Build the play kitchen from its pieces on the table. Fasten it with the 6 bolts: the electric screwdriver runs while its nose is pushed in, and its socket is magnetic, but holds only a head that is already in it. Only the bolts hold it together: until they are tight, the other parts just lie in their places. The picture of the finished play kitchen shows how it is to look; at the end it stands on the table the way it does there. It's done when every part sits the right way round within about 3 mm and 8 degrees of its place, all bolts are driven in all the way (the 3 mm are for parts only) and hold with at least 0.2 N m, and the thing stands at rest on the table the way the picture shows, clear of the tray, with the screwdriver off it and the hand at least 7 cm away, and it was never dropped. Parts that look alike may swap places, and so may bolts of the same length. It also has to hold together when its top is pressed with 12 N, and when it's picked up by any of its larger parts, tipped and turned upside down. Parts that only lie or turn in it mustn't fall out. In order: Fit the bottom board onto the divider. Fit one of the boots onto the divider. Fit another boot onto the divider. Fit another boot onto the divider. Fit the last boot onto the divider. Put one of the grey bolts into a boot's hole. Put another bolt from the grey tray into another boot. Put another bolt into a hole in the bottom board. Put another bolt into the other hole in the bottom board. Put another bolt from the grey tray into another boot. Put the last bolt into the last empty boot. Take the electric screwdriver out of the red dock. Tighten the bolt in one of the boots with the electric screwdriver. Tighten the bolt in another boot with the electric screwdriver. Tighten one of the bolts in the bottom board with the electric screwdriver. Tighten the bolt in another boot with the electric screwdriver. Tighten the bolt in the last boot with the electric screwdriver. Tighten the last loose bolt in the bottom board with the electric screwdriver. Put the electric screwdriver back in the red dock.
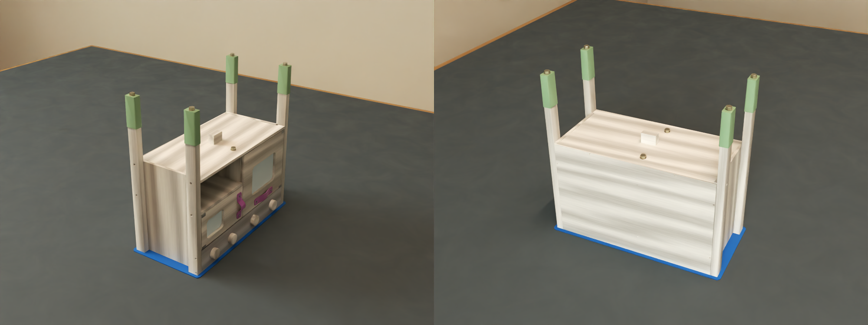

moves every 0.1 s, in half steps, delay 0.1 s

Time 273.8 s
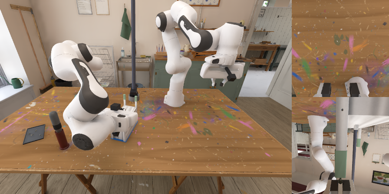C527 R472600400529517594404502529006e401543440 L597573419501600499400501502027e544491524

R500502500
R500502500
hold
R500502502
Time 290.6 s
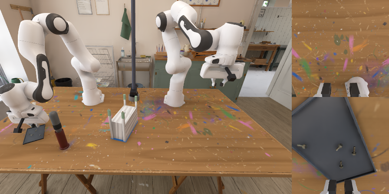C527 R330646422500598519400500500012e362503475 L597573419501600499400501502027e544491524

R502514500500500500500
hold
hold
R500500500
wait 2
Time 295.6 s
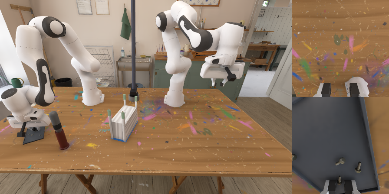C527 R330651421498598519401501489012e359507471 L597573419501600499400501502027e544491524

R500500500
hold
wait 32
R500492502
R500480502
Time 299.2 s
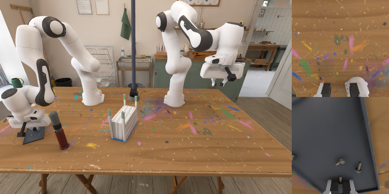C527 R330651421498598519401501489006e359507471 L597573419501600499400501502027e544491524

R502458500
R502438502
R512418498500506498500
R524408496501512496500
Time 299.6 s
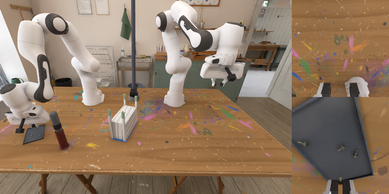C527 R330643422498598519401500488006e362502477 L597573419501600499400501502027e544491524

R542408495503518493500
R556414496505522491500
R562424497506526489500
R560432498506530487500
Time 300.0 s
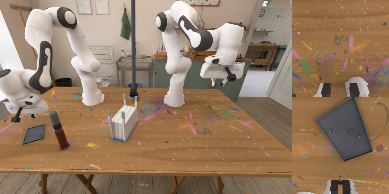C527 R338624421504598519400504501006e372493490 L597573419501600499400501502027e544491524

R560440498506532485500
R558444496507532485500
R558448496507532483500
R558450496507532483500
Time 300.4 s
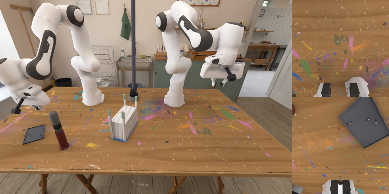C527 R350611420518596520404513524006e379490499 L597573419501600499400501502027e544491524

R560450498509532482500
R560454498509532482500
R564458497509530482500
R567460499511530482500
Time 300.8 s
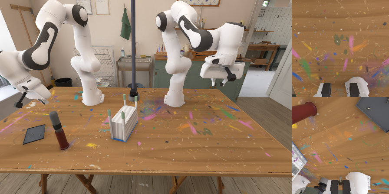C527 R363600419534592519414522547006e383489505 L597573419501600499400501502027e544491524

R571464500511530482500
R573468500511530480500
R575476501511530480500
R578482505511530480500
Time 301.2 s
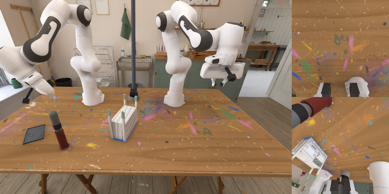C527 R377593419549586516430528566006e386488510 L597573419501600499400501502027e544491524

R578490507511528480500
R580496504511528480500
R578498505513528480500
R576500507513528480500
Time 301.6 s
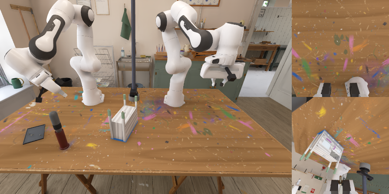C527 R394590420563577510451530582006e388488514 L597573419501600499400501502027e544491524

R576500507513528480500
R576498505513528480500
R574500506513528480500
R576500507513526480500
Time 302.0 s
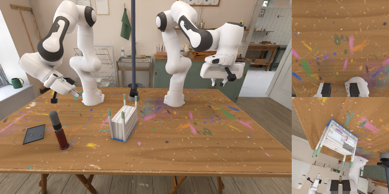C527 R410590421575566503473527592006e390488517 L597573419501600499400501502027e544491524

R577504509513526480500
R575508511512526478500
R573514514512528478500
R572518516512526478500e512500500
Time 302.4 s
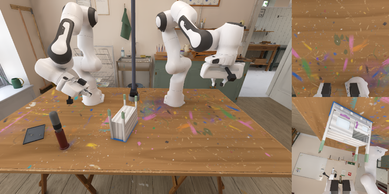C527 R426591423584554493495521598006e392488520 L597573419501600499400501502027e544491524

R574526520515526479500
R575534522515524479500
R577544523513522482500
R579554521509520482500
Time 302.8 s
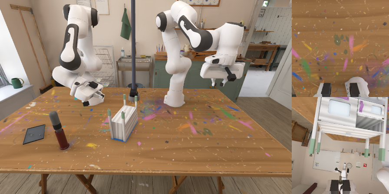C527 R441596427589542481516510598006e394488518 L597573419501600499400501502027e544491524

R574562518508516486500
R564566509507510491500
R549560502503506495500
R536554500
